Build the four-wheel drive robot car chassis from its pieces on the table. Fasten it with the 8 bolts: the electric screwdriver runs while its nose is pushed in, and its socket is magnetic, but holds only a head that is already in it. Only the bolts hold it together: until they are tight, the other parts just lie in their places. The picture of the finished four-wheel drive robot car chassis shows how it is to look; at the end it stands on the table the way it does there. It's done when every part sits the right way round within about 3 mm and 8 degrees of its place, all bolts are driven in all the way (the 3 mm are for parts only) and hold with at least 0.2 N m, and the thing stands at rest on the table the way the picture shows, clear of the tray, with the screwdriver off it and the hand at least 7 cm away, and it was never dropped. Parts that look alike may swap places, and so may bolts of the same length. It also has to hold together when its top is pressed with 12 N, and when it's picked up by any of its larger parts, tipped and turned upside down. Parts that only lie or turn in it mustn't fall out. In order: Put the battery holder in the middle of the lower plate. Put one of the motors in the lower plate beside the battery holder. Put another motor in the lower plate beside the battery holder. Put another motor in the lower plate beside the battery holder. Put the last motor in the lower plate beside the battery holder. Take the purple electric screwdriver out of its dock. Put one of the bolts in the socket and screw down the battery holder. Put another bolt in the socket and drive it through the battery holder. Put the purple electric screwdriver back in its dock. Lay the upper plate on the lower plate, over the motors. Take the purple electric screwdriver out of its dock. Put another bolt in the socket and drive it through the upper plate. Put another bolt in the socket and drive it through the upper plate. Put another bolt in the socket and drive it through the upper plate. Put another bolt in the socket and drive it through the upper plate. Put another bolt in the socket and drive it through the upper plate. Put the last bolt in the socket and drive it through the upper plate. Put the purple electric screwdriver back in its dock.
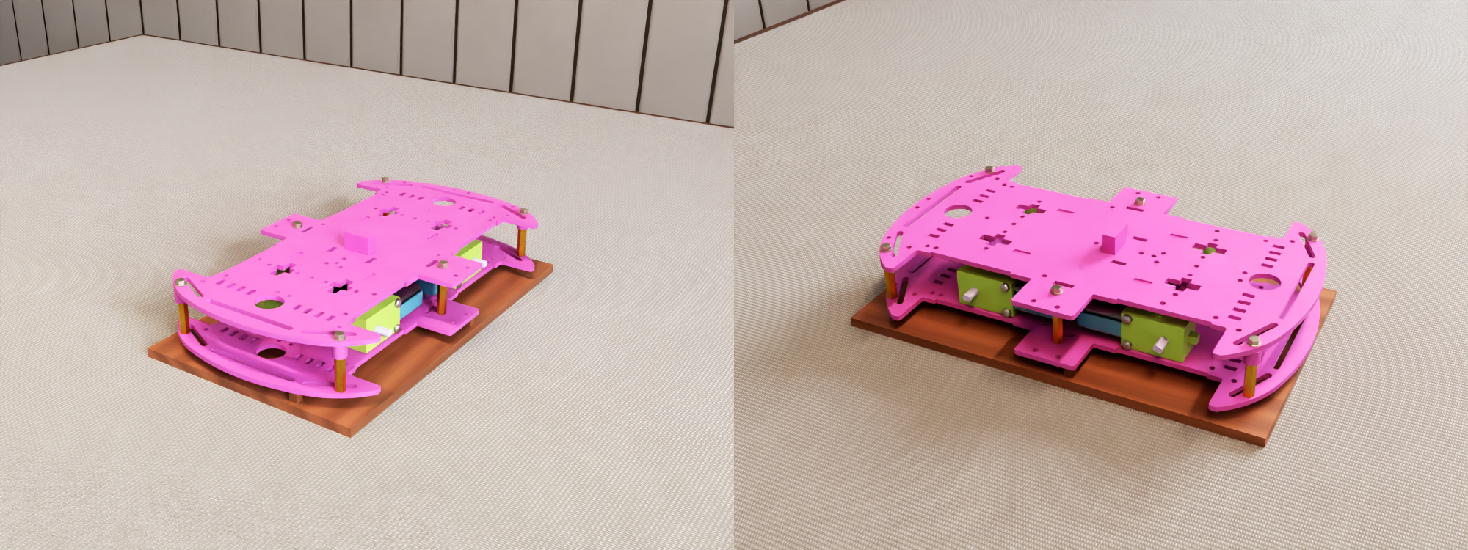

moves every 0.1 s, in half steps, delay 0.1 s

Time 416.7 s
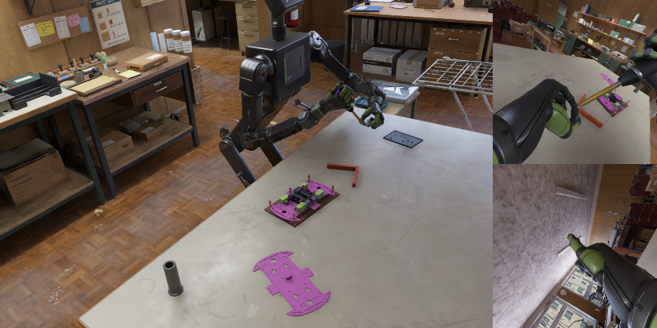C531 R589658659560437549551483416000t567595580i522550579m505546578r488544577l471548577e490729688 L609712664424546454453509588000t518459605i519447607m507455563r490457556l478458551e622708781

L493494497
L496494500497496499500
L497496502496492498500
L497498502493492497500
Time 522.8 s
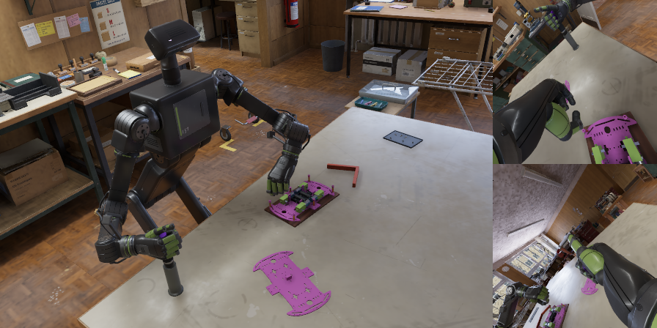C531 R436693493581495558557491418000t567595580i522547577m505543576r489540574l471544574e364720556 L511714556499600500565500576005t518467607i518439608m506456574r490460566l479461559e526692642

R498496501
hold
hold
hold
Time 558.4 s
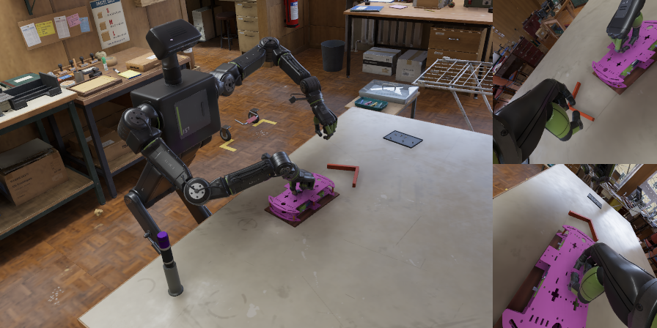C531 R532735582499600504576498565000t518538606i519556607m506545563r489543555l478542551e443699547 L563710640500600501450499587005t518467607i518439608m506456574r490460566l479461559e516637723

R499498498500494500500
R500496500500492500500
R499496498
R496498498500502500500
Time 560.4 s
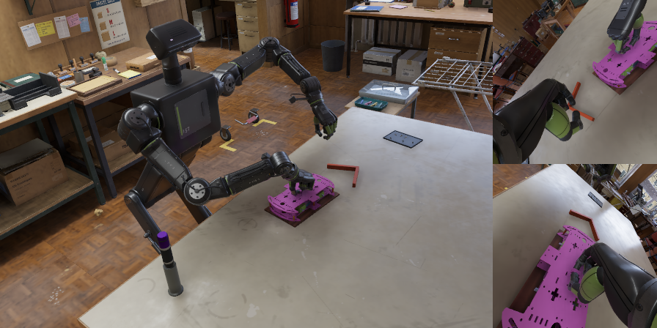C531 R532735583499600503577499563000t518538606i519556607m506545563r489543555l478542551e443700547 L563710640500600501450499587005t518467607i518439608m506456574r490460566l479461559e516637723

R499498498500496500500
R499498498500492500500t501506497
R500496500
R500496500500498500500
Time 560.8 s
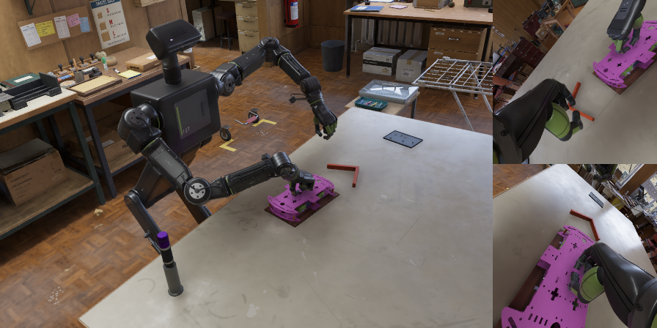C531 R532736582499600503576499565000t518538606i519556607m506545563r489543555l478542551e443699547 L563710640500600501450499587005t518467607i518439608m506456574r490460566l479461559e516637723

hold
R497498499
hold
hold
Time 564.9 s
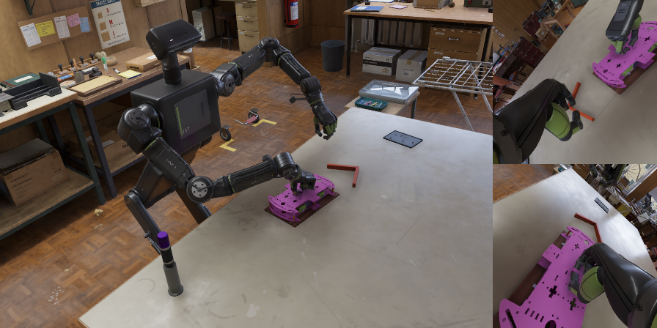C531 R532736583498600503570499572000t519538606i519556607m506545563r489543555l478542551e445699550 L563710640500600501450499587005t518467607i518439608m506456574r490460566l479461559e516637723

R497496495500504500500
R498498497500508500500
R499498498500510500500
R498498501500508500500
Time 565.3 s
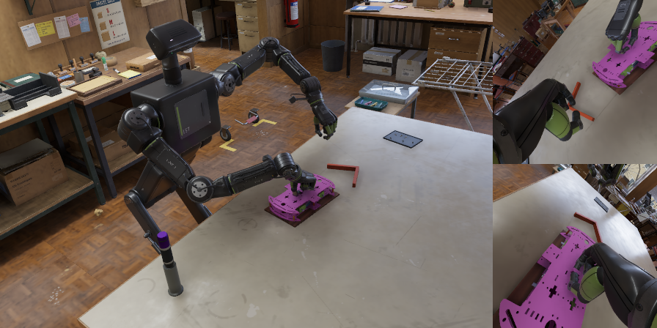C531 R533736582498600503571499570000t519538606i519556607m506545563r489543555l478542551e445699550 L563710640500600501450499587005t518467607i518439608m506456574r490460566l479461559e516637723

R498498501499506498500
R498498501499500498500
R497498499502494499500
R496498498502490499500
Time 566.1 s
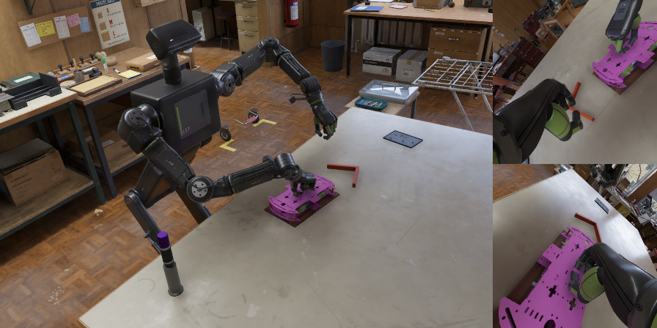C531 R533736582499600503569499572000t519538606i519556607m506545563r489543555l478542551e445699550 L563710640500600501450499587005t518467607i518439608m506456574r490460566l479461559e516637723

R497498502500508500500
hold
R497498499500502500500
hold
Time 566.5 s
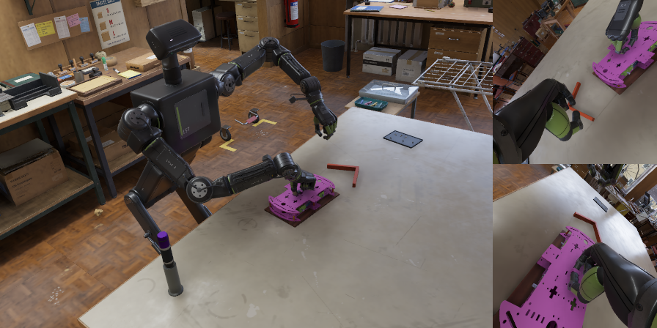C531 R533736582499600503571499570000t518538606i519556607m506545563r489543555l478542551e445700550 L563710640500600501450499587005t518467607i518439608m506456574r490460566l479461559e516637723

hold
Re502508518
hold
hold
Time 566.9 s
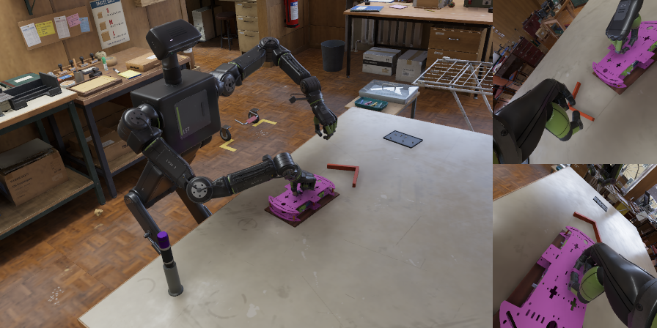C531 R533736582499600503572499570000t518538606i519556607m506545563r489543555l478542551e445700551 L563709640500600501450499587005t518467607i518439608m506456574r490460566l479461559e516637723

hold
hold
Rt500506497
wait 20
R497498499500498500500
R496498500500494500500
R496496500500492500500
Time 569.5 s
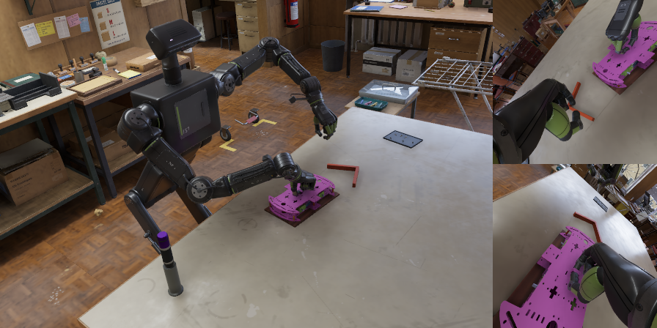C531 R532736582499600503572499570000t518538606i519556607m506545563r489543555l478542551e445701552 L563710640500600501450499587005t518467607i518439608m506456574r490460566l479461559e516637723

R497496502500500500500
R498498504
R495498503501498497500
R494496502502492499500
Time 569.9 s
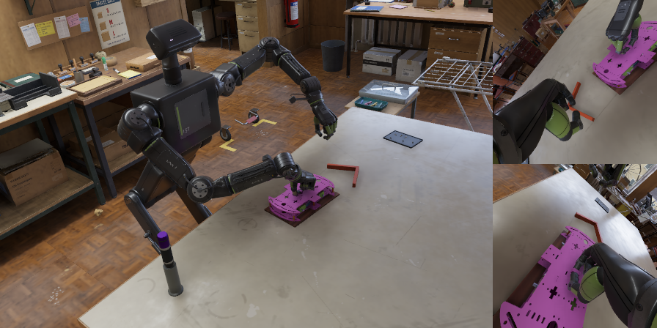C531 R532736582498600503570499571000t518538606i519556607m506545563r489543555l478542551e445701552 L563710640500600501450499587005t518467607i518439608m506456574r490460566l479461559e516637723

R494496499500490500500
R496498498500492500500
R500498500
R501498502500502500500
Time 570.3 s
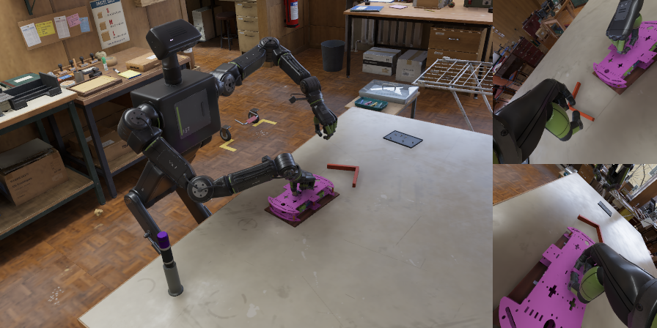C531 R532736582498600503566499575000t519538606i519556608m506545563r489543555l478542551e445700552 L563710640500600501450499587005t518467607i518439608m506456574r490460566l479461559e516637723

R500496500499508498500
R497498499499510498500
R496498498500510500500
R496498498
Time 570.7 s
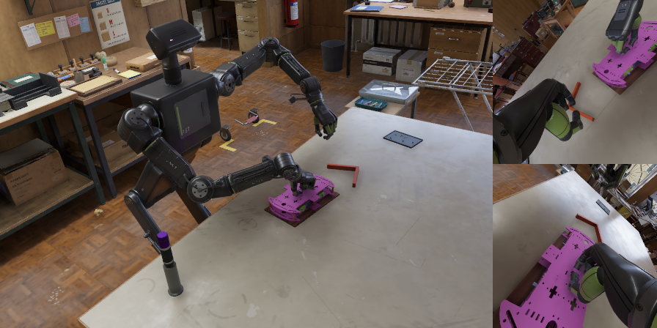C531 R532736582499600503569499572000t518538606i519556608m506545563r489543555l478542551e445701552 L563710640500600501450499587005t518467607i518439608m506456574r490460566l479461559e516637723

R498498497t500506497
R499498498500496500500
R502498499500492500500
R502498499500490500500
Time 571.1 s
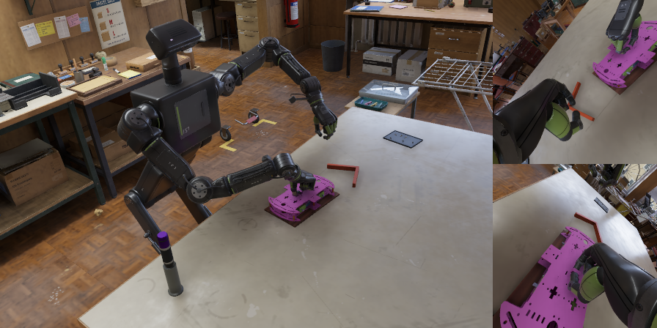C531 R532736582499600503570499571000t518538606i519556608m506545563r489543555l478542551e445701552 L563709640500600501450499587005t518467607i518439608m506456574r490460566l479461559e516637723

R500498500500492500500
R499496498
R496496498
R494498499500506500500
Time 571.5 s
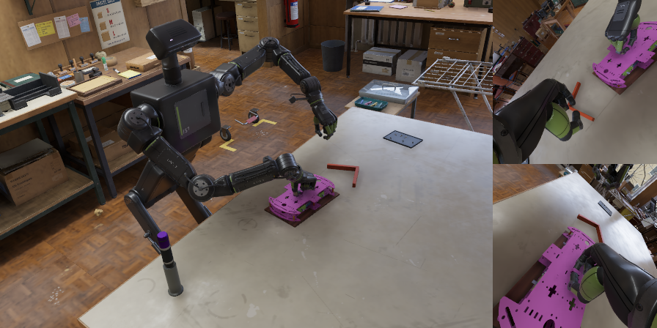C531 R533736582498600503566499575000t518538607i519556608m506545563r489543555l478542551e446699552 L563710640500600501450499587005t518467607i518439608m506456574r490460566l479461559e516637723

R494498502500510500500
R497498502500508500500
R498498501500502500500
R497498502499496498500
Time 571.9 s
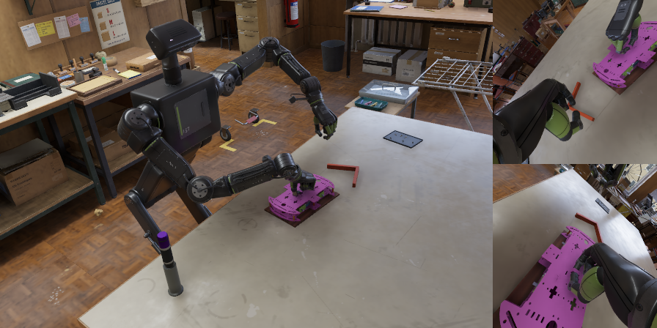C531 R532736582498600503570499572000t518538607i519556608m506545563r489543555l478542551e445700552 L563710640500600501450499587005t518467607i518439608m506456574r490460566l479461559e516637723

hold
hold
hold
R497496499
Re503504512
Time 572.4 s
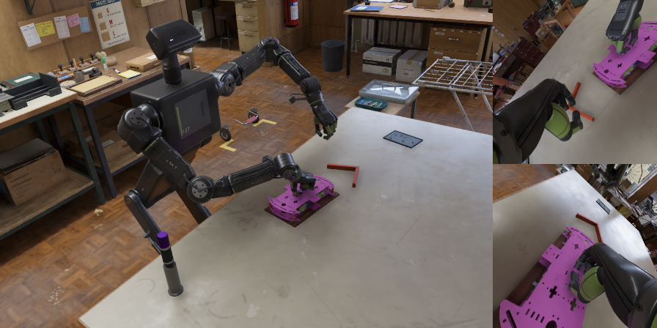C531 R532736582499600503569499573000t518538607i519556608m506545563r489543555l478542551e445700552 L563710640500600501450499587005t518467607i518439608m506456574r490460566l479461559e516637723

hold
hold
hold
hold
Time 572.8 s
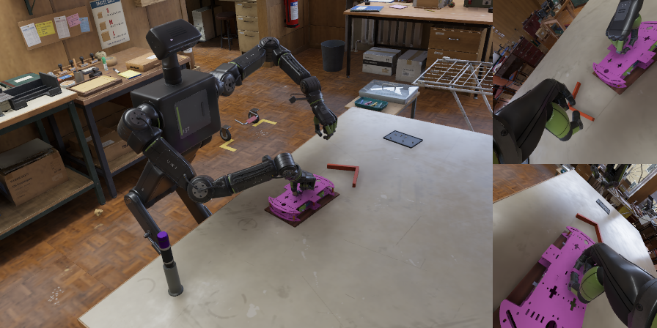C531 R532736582499600503569499573000t518538607i519556608m506545563r489543555l478542551e445701553 L563710640500600501450499587005t518467607i518439608m506456574r490460566l479461559e516637723

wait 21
Rt499506496
hold
hold
hold
hold
hold
hold
hold
hold
R498498501501502502500
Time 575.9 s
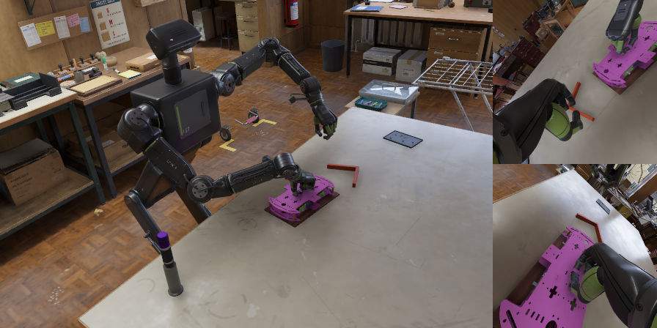C531 R532736582499600503569499573000t518538607i519556608m506545563r489543555l478542551e445701553 L563710640500600501450499587005t518467607i518439608m506456574r490460566l479461559e516637723

R500498500501498502500
R502498499500494500500
R501496497500494500500
R498496497502498499500
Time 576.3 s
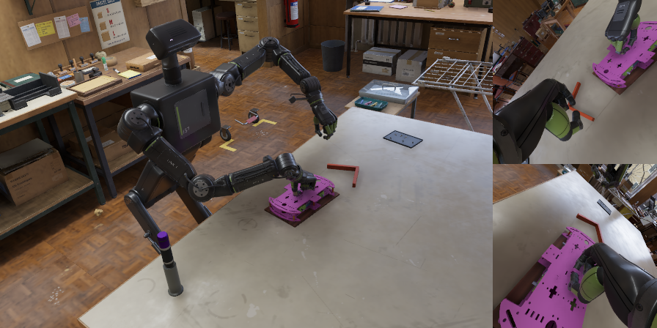C531 R533736582498600503567499574000t518538606i519556607m506545563r489543555l478542551e446700553 L563709640500600501450499587005t518467607i518439608m506456574r490460566l479461559e516637723

R496498498502504499500
R496498498500508500500
R497496499500510500500
R498498501500510500500
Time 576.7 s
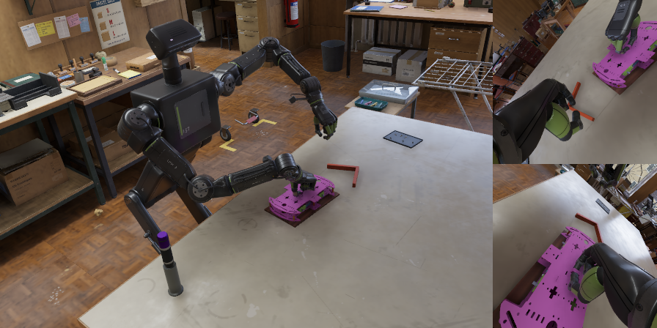C531 R533736582498600504570499572000t518538606i519556607m506545563r489543555l478542551e446701553 L563710640500600501450499587005t518467607i518439608m506456574r490460566l479461559e516637723

R499498503
R498498504499500498500
R496498500499494498500
R494498499500490500500
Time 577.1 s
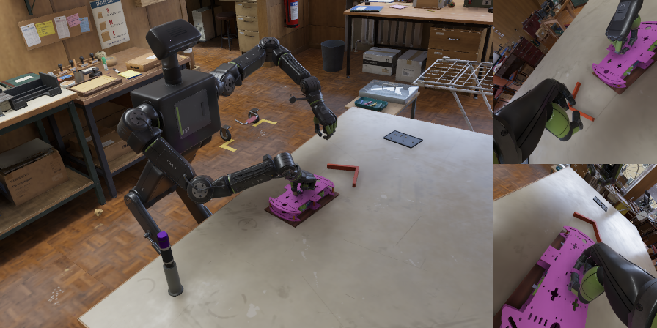C531 R533736582498600503572499570000t517538606i519556607m506545563r489543555l478542551e445702553 L563710640500600501450499587005t518467607i518439608m506456574r490460566l479461559e516637723

R494498499500490500500
R496498500500492500500
hold
R498498504500502500500
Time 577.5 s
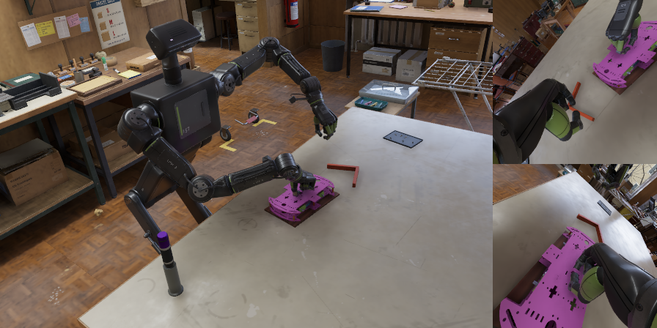C531 R532736582498600503567499574000t518538606i519556607m506545563r489543555l478542551e446701553 L563710640500600501450499587005t518467607i518439608m506456574r490460566l479461559e516637723

R498498504500508500500t500506497
R497496502500510500500
R494498499500508500500
R496498498502506499500
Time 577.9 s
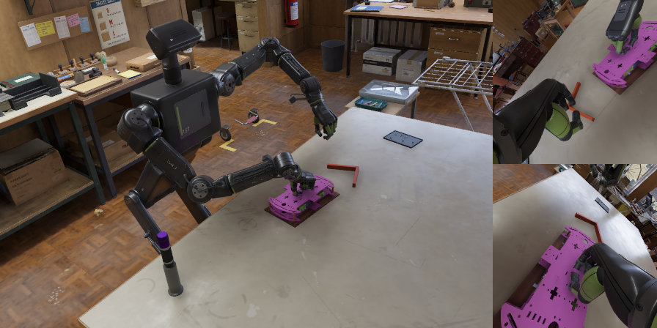C531 R532736583498600503571499571000t517538606i519556608m506545563r489543555l478542551e445701553 L563710640500600501450499587005t518467607i518439608m506456574r490460566l479461559e516637723

R498498497500502500500
R499498498500496500500
R500496500500494500500
R499496498500496500500
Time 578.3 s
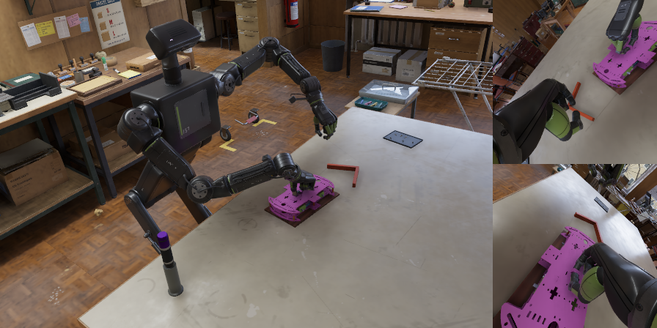C531 R532736582498600503571499570000t517538606i519556608m506545563r489543555l478542551e445702553 L563709640500600501450499587005t518467607i518439608m506456574r490460566l479461559e516637723

hold
hold
R497498499
hold
hold
hold
hold
Rt501507497
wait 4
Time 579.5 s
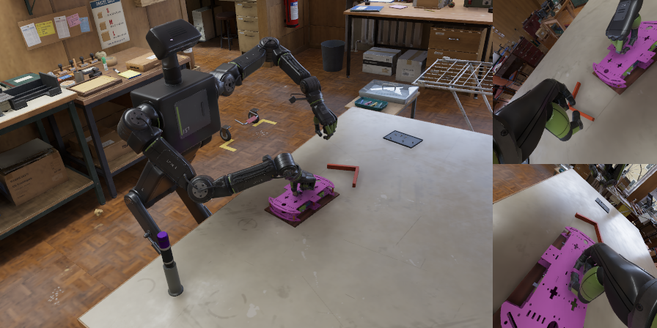C531 R532736582498600503570499572000t517538607i519556608m506545563r489543555l478542551e445701553 L563710640500600501450499587005t518467607i518439608m506456574r490460566l479461559e516637723

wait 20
Ri501495497
R500498500
hold
R500496500502498499500
R502496499502496499500
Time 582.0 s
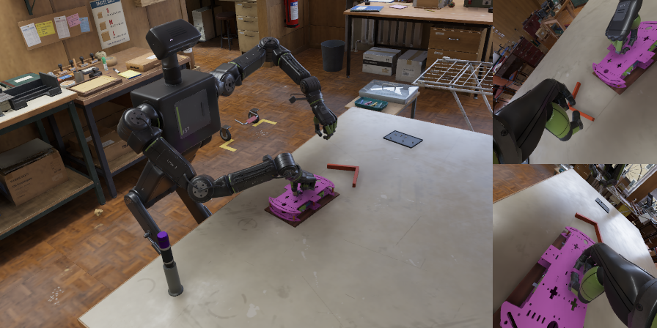C531 R532736582498600503570499572000t517538607i519556608m506545563r489543555l478542551e445701553 L563709640500600501450499587005t518467607i518439608m506456574r490460566l479461559e516637723

R501498497500496500500
R496496498
R495496496500500500500
R496498498500506500500
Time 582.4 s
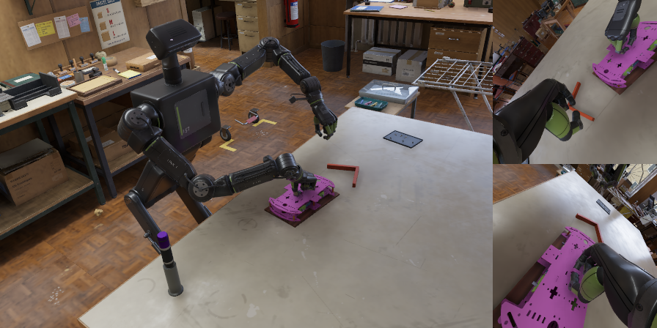C531 R533736582498600504568499573000t517538607i519557608m506545563r489543555l478542551e446700553 L563710640500600501450499587005t518467607i518439608m506456574r490460566l479461559e516637723

R498498501500508500500
R499498503
R499498503
R497498502500498500500t502506496
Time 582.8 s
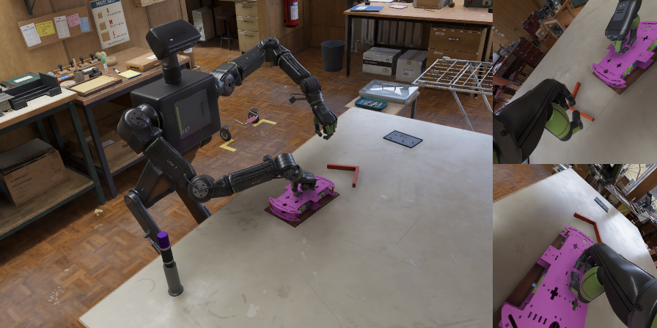C531 R533736582498600504571499571000t517538607i519557608m506545563r489543555l478542551e446701553 L563709640500600501450499587005t518467607i518439608m506456574r490460566l479461559e516637723

R496498500500496500500
hold
R496496500
hold
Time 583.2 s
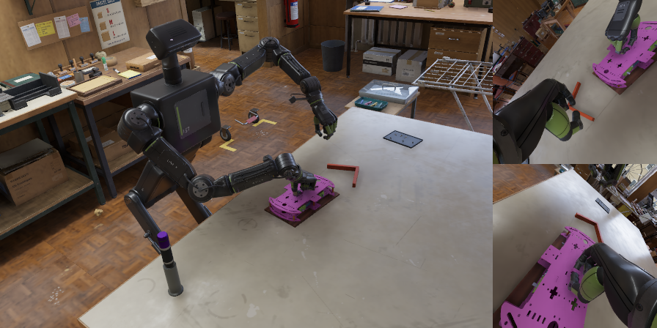C531 R533736582497600504569499572000t518538606i519557608m506545563r489543555l478542551e446701553 L563710640500600501450499587005t518467607i518439608m506456574r490460566l479461559e516637723

hold
hold
hold
Re503504512
hold
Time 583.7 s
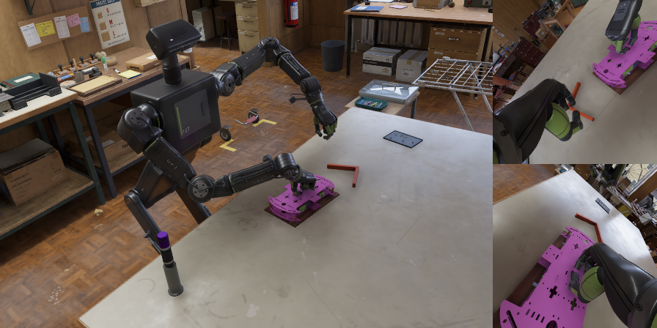C531 R532736582497600504569499572000t518538606i519557608m506545563r489543555l478542551e446701553 L563710640500600501450499587005t518467607i518439608m506456574r490460566l479461559e516637723

hold
hold
hold
hold
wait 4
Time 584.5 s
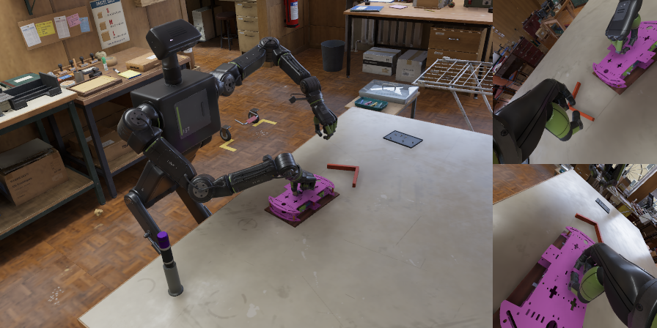C531 R532736582497600504569499572000t518538606i519557608m506545563r489543555l478542551e446701554 L563710640500600501450499587005t518467607i518439608m506456574r490460566l479461559e516637723

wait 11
R497494499
R497490499e502492489
R497480499
R496472500e504484483
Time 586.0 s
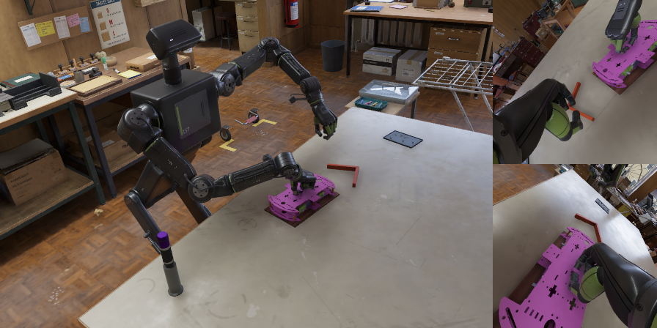C531 R532734582497600504570499572000t518538606i519557608m506545563r489543555l478542551e446701553 L563710640500600501450499587005t518467607i518439608m506456574r490460566l479461559e516637723

R497468499e506478480
R500470500e508476479
R498480501
hold
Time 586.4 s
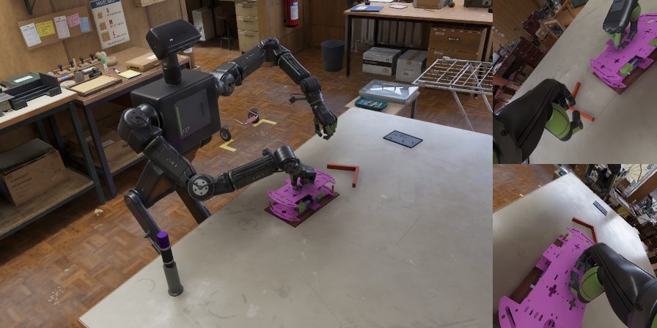C531 R533729582498600504569499572000t518538606i519557608m506545563r489543555l478542551e447697549 L563710640500600501450499587005t518467607i518439608m506456574r490460566l479461559e516637723

hold
Rt500506497
hold
hold
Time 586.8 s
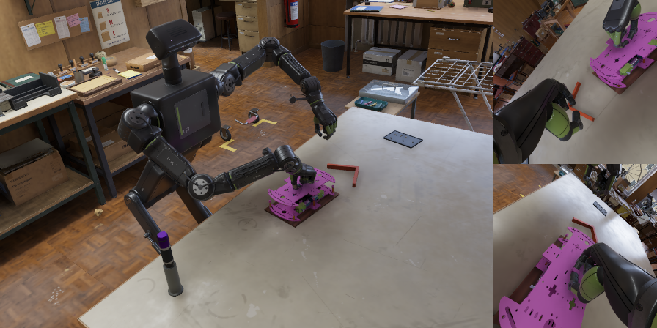C531 R532728582497600504570499572000t518538606i519557608m506545563r489543555l478542551e447697549 L563710640500600501450499587005t518467607i518439608m506456574r490460566l479461559e516637723

hold
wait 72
R497498499
R497508499502502499500e498498494
R496522498e496496486
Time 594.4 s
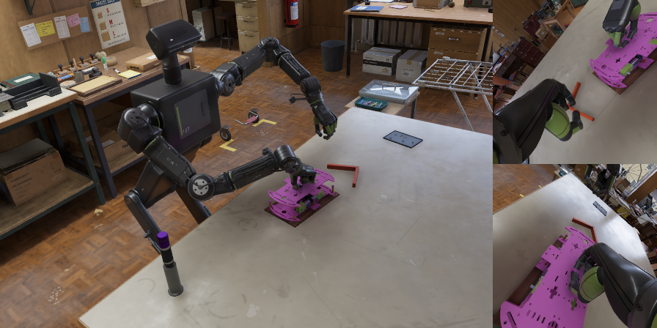C531 R532728582497600504569499572000t518538607i519557608m506545563r489543555l478542551e447697549 L563710640500600501450499587005t518467607i518439608m506456574r490460566l479461559e516637723

R496524498503502501500
R497518499e498498494
R497510499500500500500
hold
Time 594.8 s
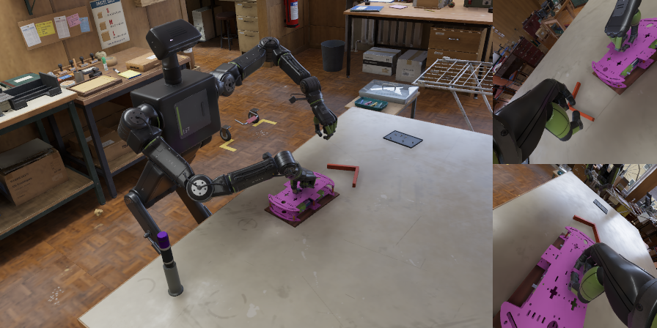C531 R532733582497600506570498571000t518538607i519557608m506545563r489543555l478542551e446696546 L563710640500600501450499587005t518467607i518439608m506456574r490460566l479461559e516637723

hold
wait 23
R498500501
R498504501
R498504501
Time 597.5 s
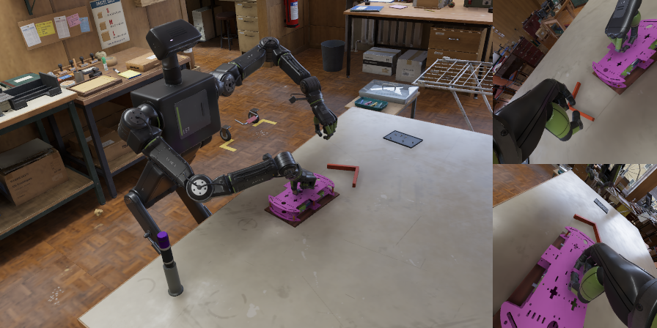C531 R532734582497600505570499571000t518538607i519557608m506545563r489543555l478542551e446696546 L563710640500600501450499587005t518467607i518439608m506456574r490460566l479461559e516637723

hold
R498498501
R497496502
R494496502499504498500
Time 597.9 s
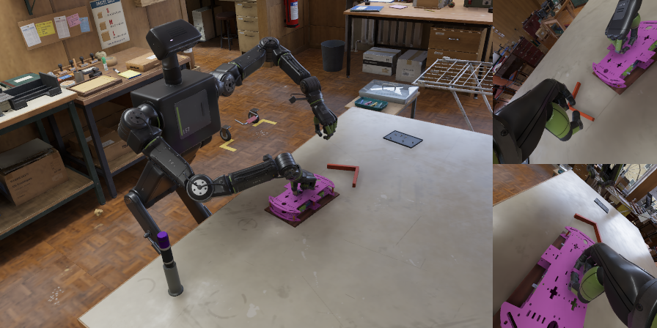C531 R532735582497600505570498571000t518538607i519557608m506545563r489543555l478542551e446696546 L563710640500600501450499587005t518467607i518439608m506456574r490460566l479461559e516637723

R493498500499508498500
Rt501506496
R497498499500500500500
R500498500500494500500
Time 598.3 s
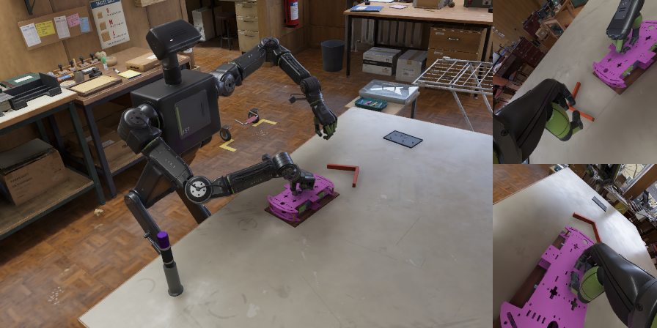C531 R532735582498600505573498569000t518538606i519557608m506545563r489543555l478542551e444698546 L563709640500600501450499587005t518467607i518439608m506456574r490460566l479461559e516637723

R501496502500490500500
R500496500500490500500
R499498498500492500500
R498498497
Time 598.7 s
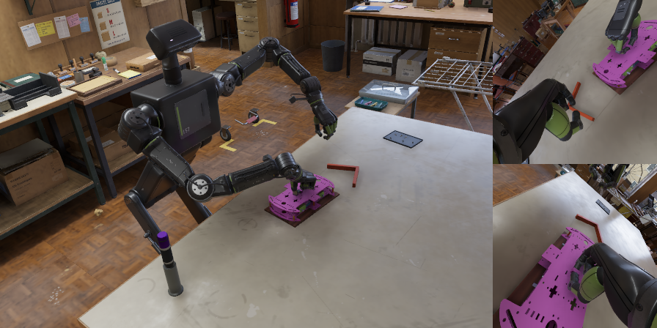C531 R532735582497600504568499573000t518538606i519557608m506545563r489543555l478542551e446696547 L563710640500600501450499587005t518467607i518439608m506456574r490460566l479461559e516637723

R498496497502502499500
R498498497502508499500
R496498498500512500500
R497498499500510500500
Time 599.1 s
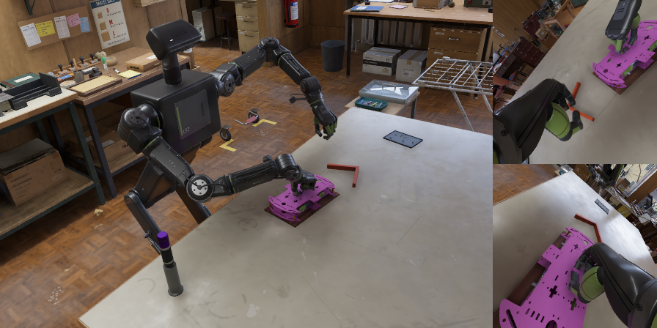C531 R532735582498600505570498571000t518538606i519557608m506545563r489543555l478542551e446696546 L563710640500600501450499587005t518467607i518439608m506456574r490460566l479461559e516637723

R501498502500506500500
R501498502500500500500
R497496499499494498500
R496496498500490500500
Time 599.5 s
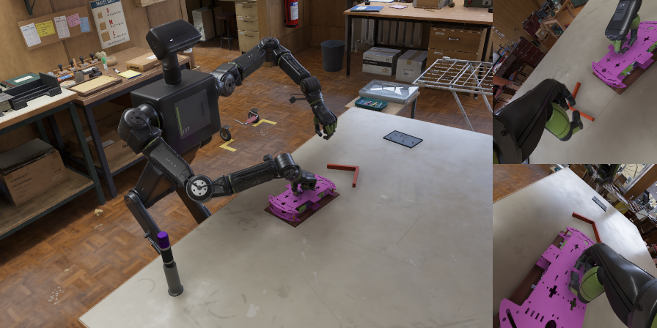C531 R533736582498600505572498569000t518538606i519557608m506545563r489543555l478542551e445697547 L563710640500600501450499587005t518467607i518439608m506456574r490460566l479461559e516637723

R495498496500490500500
R496498500500492500500
Rt500506497
R497498502500504500500
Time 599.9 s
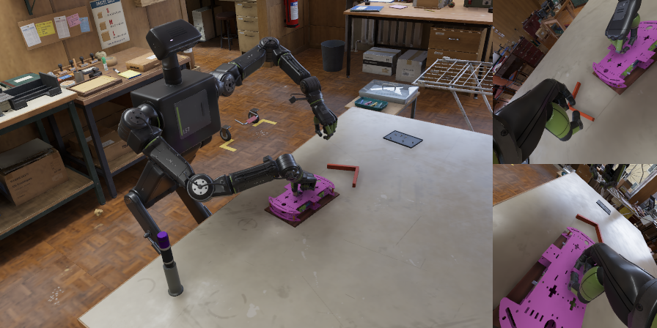C531 R532736582497600505567498574000t518538606i519557608m506545563r489543555l478542551e446696547 L563710640500600501450499587005t518467607i518439608m506456574r490460566l479461559e516637723

R497498502500508500500i501494497
hold
hold
hold
